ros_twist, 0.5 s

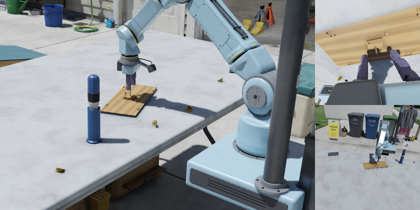R 632 -78 64, 0 0 -100, 38 -93 0, 48. Base. Camera -466 1252 680, 55 -75 -37, -80 -60 4

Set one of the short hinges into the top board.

twist: {linear: {x: -0.078, y: 0.067, z: 0.055}, angular: {x: 0.00, y: 0.00, z: -0.04}}
gripper: {position: 0.048}
cmd_vel: {linear: {x: 0.000, y: 0.000}, angular: {z: 0.000}}
